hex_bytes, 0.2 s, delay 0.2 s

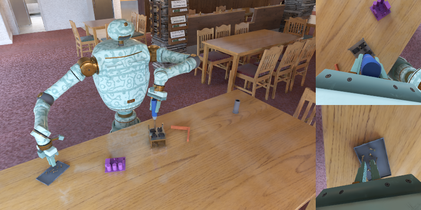R -598 882 854, 0 100 0, 85 0 -53, 13. L -35 699 1102, -21 94 -26, -77 1 64, 32. Base. Camera 930, -1 52 85, 100 2 0

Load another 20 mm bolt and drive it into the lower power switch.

7D180483B800800800EAD82380A791800800800FFC800800800
